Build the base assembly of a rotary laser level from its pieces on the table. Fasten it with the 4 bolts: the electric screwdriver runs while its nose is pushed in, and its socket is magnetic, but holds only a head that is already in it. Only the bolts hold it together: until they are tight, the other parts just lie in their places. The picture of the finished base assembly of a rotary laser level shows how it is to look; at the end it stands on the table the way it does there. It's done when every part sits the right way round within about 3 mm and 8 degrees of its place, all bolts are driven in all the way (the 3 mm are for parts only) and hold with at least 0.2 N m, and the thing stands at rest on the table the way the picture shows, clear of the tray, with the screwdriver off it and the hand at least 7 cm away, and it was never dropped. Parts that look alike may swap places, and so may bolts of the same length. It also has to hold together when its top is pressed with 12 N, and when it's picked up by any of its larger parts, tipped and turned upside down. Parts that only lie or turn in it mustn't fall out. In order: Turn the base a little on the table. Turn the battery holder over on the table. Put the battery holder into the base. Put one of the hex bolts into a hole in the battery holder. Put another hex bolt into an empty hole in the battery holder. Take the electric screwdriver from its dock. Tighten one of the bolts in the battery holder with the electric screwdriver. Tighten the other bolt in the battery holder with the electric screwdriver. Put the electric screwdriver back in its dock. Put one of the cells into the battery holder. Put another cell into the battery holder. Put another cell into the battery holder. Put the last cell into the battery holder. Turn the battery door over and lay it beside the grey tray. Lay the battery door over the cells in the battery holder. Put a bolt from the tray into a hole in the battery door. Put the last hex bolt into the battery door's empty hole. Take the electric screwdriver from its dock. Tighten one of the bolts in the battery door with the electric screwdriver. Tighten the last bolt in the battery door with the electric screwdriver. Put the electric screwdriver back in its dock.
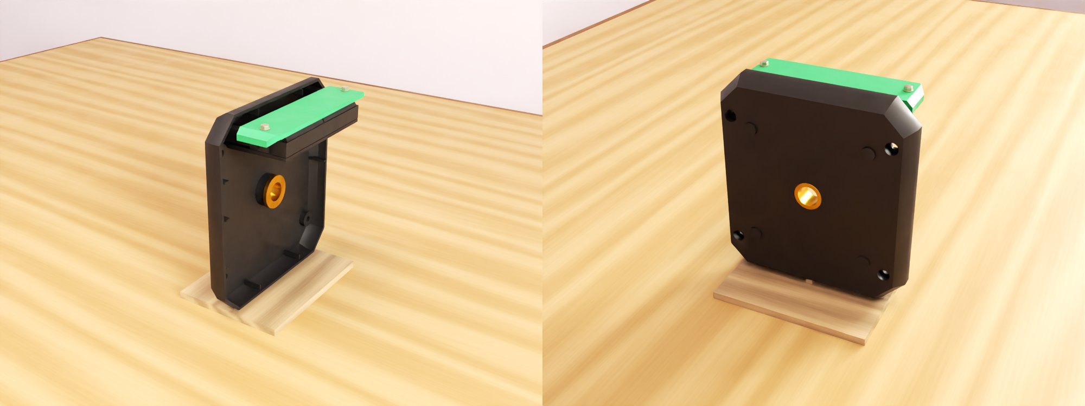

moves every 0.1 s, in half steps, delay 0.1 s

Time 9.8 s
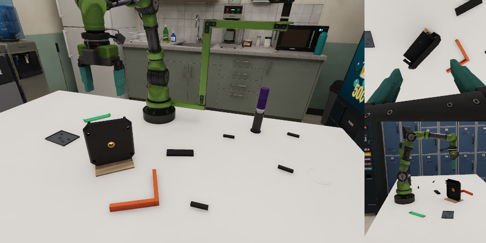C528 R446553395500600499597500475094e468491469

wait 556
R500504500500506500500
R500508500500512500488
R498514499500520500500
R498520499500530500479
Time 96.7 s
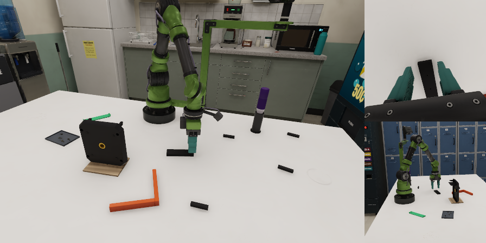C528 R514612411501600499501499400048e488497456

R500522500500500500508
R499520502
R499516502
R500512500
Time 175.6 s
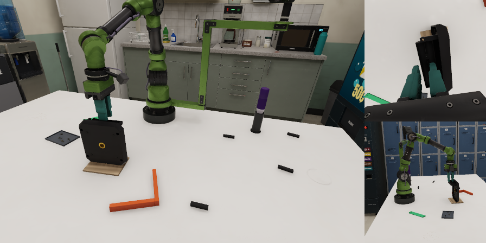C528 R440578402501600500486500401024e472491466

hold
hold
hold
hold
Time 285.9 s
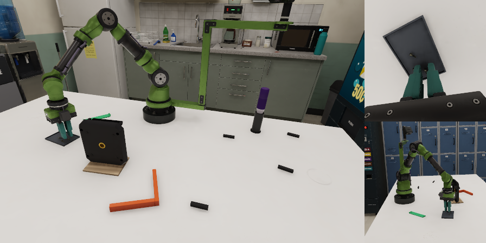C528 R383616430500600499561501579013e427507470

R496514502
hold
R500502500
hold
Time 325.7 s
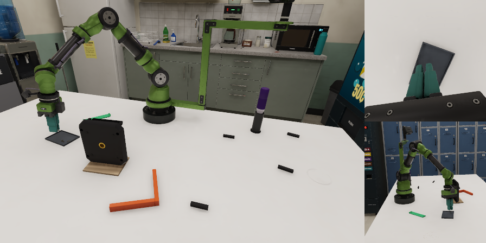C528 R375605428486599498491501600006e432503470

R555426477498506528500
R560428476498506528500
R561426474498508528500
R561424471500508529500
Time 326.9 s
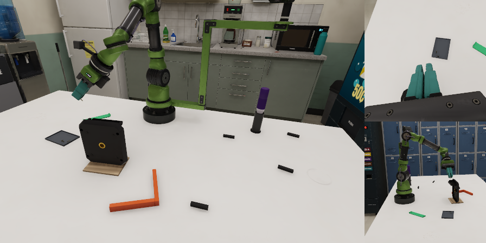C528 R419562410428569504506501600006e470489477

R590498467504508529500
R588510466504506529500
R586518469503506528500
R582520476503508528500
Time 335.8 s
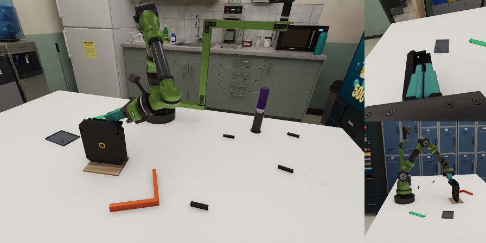C528 R442578400409540513514501599006e471502445

R500502500
hold
hold
hold
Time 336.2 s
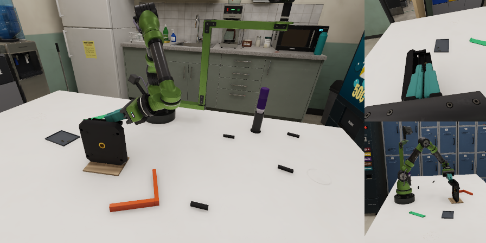C528 R442578400409540513514501599006e471502445

hold
hold
hold
hold
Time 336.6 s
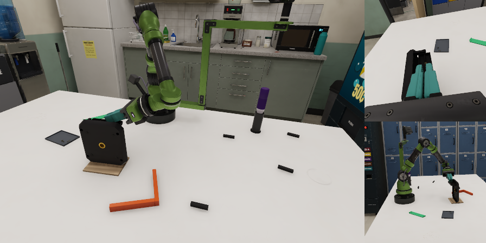C528 R442578400409540513514501599006e471502445

hold
hold
hold
hold
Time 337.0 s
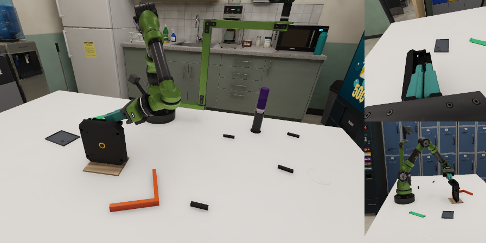C528 R442578400409540513514501599006e471502445

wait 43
R500502500
R500504500
hold
R500502500
hold
hold
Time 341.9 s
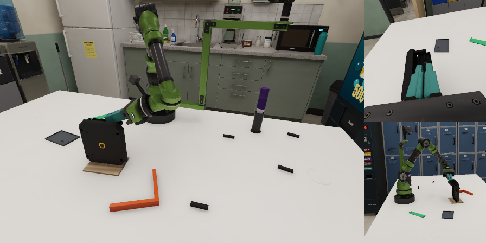C528 R442578400409540513514501599006e471502445

hold
R497502501
hold
R497500501
hold
R497502501
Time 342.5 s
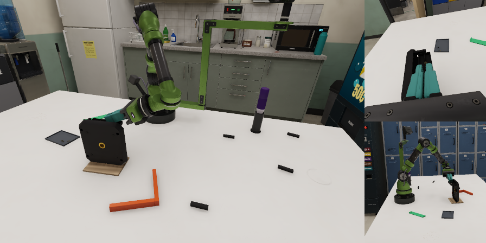C528 R442578400409540513514501599006e471502445

R497502501
R497500501501500503500
R497500501501500506500
R500500500501500506500
R500500500501500506500
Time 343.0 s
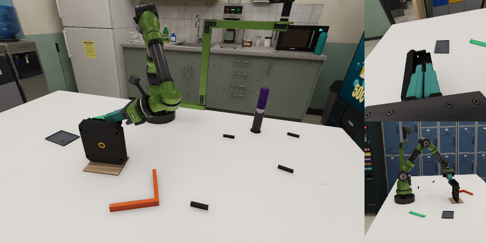C528 R442578400408538513514501599006e471502444

R500500500502500508500
R502500501502500508500
R502500501501500506500
R503500499501500506500
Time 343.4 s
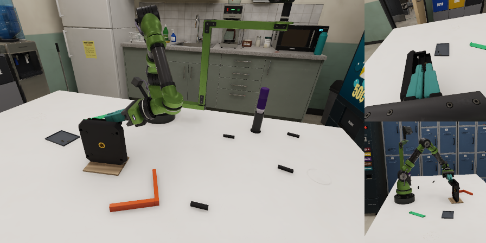C528 R442578400407533513514500599006e473504443

hold
hold
hold
hold
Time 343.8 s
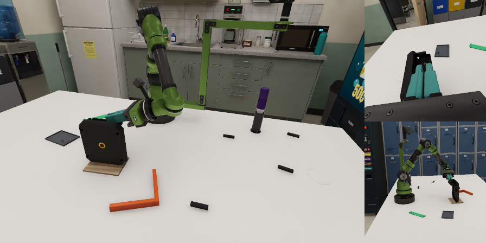C528 R443578400406531513514500599006e474504442

hold
hold
hold
Re575494517
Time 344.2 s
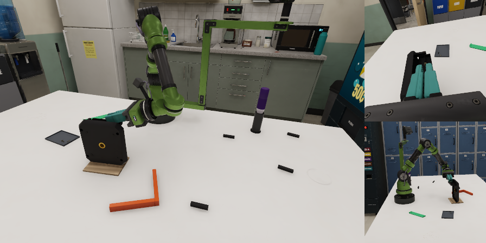C528 R443578400406531513514500599006e474504442

hold
R501498498497500501500
hold
hold
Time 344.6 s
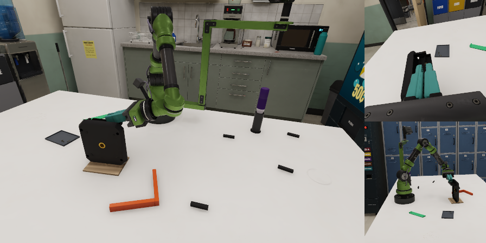C528 R443578400406531513514501599006e483503444

hold
hold
hold
hold
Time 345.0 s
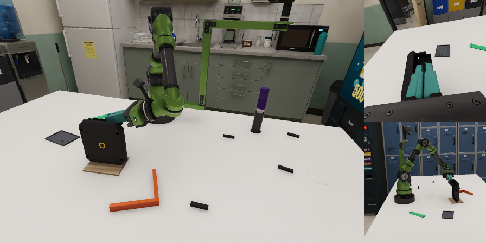C528 R443578400406531513514501599006e483504444

hold
hold
hold
hold
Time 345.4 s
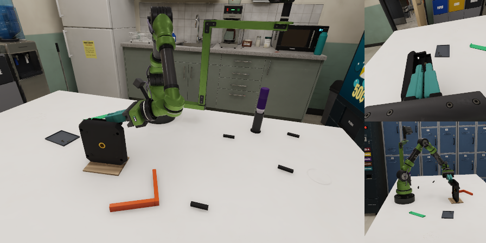C528 R443578400406531513514501599006e483504444

hold
hold
hold
hold
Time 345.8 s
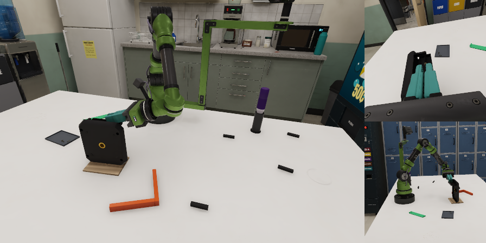C528 R443578400406531513514501599006e483504444

hold
hold
hold
hold
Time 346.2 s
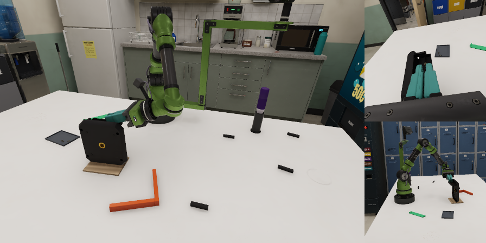C528 R443578400406531513514501599006e483504444

hold
hold
hold
hold
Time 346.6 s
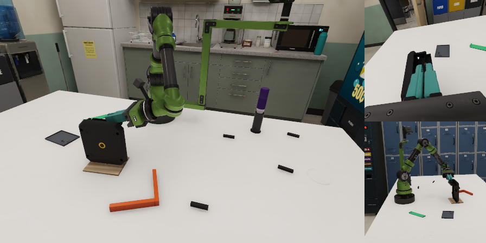C528 R443578400406531513514501599006e483504444

hold
hold
hold
hold
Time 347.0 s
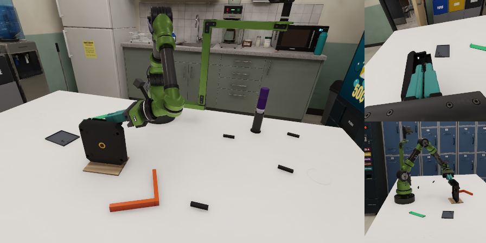C528 R443578400406531513514501599006e483504444

hold
hold
hold
hold
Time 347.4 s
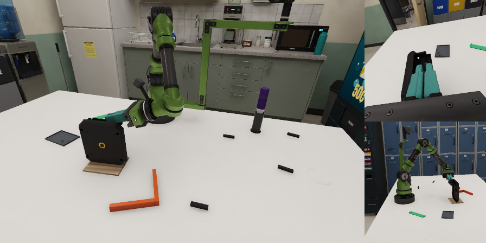C528 R443578400406531513514501599006e483504444

hold
hold
hold
hold
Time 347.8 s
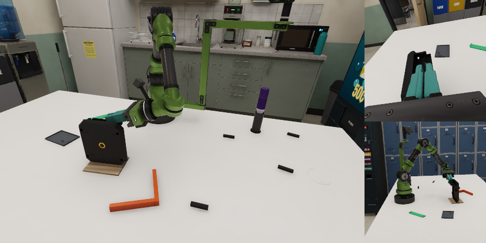C528 R443578400406531513514501599006e483504444

hold
hold
hold
hold
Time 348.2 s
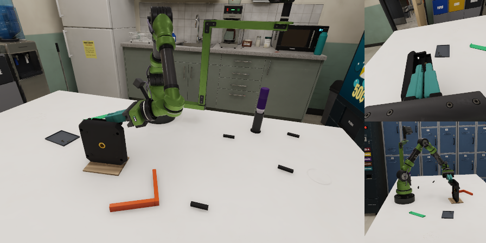C528 R443578400406531513514501599006e483504444

hold
hold
hold
hold
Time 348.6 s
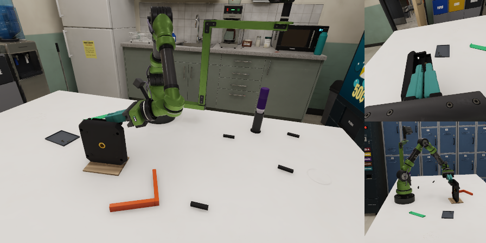C528 R443578400406531513514501599006e483504444

hold
hold
hold
hold
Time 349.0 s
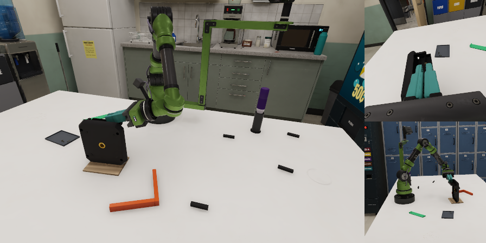C528 R443578400406531513514501599006e483504444

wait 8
R497502501
hold
hold
R500502500
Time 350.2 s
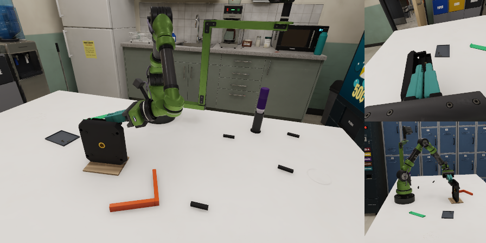C528 R442578400406531513514501599006e483504444

hold
R500502500
hold
hold
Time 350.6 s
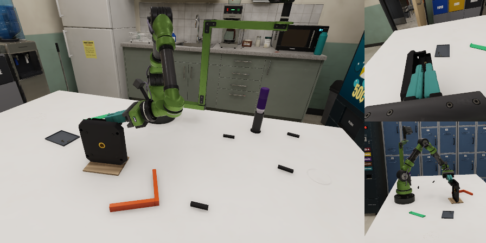C528 R442578400406531513514501599006e483504443

hold
hold
hold
Re518500505
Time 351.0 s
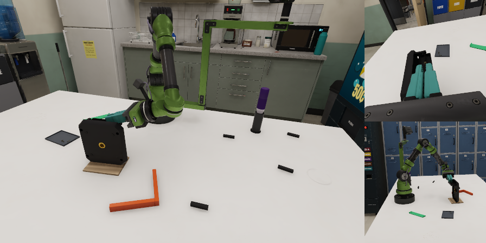C528 R442579400406531513514501599006e483504443

hold
hold
hold
hold
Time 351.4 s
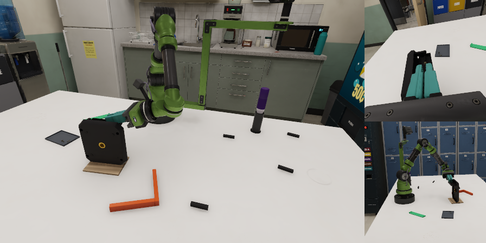C528 R442579400406531513514501599006e486504444

hold
hold
hold
hold
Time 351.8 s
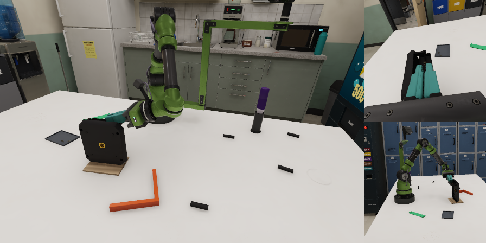C528 R442579400406531513514501599006e486504444

hold
hold
hold
hold
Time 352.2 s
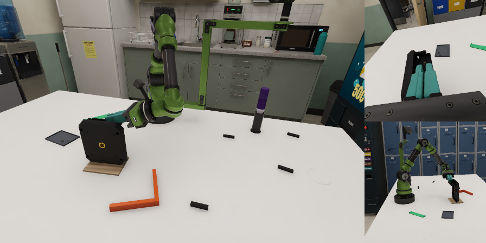C528 R442579400406531513514501599006e486504444

hold
hold
hold
hold
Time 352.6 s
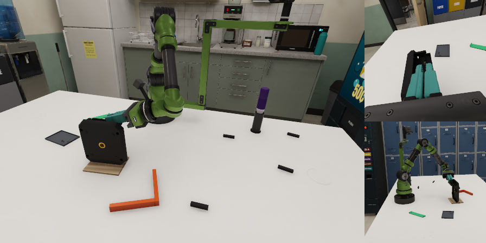C528 R442579400406531513514501599006e486504444

hold
hold
hold
hold
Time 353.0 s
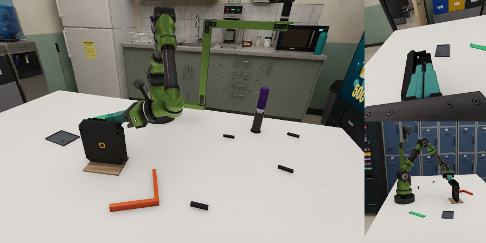C528 R442579400406531513514501599006e486504444

hold
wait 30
R502500501500500507500
R502498501501500513500
R503498502503500514500
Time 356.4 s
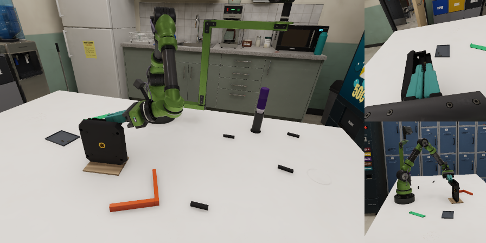C528 R442578400405529513514501599006e486504444

R504500501504500512514
hold
hold
hold
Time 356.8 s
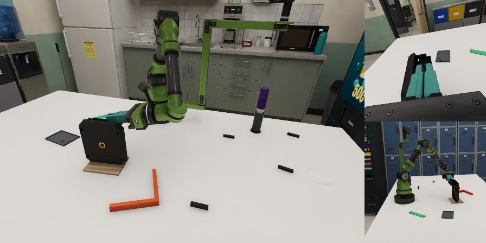C528 R443578400403521514515501599006e489506442

R502502501502500501505
R502500501502498501497
R502496501500500500494
R501488498500500500494
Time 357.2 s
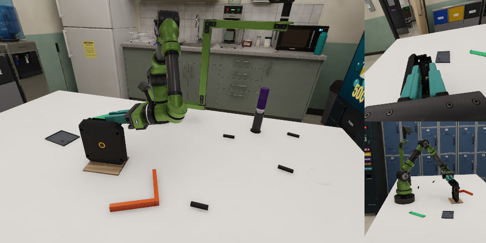C528 R443577401403520514514501599020e489506442

R501484498500500500509
R503488499
R503492499
hold
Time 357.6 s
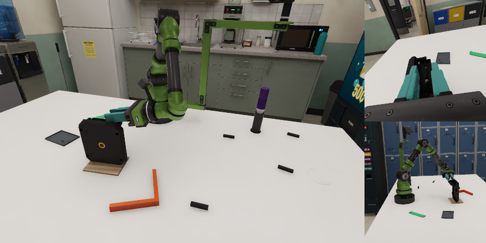C528 R443575400403521514514501599026e489505443

hold
hold
hold
hold
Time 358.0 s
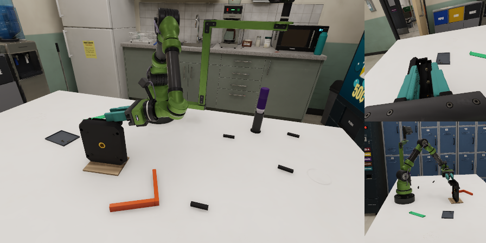C528 R443574400403521514514501599026e489505443

hold
hold
hold
hold
